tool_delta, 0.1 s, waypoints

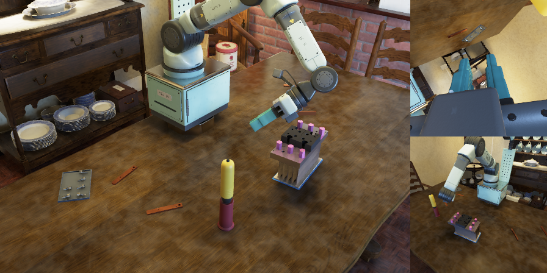R 143 622 1006, -82 57 -12, -14 -39 -91, 22. Camera 877, 0 55 84, 100 0 0

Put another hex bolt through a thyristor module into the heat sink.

R484529548515503522500
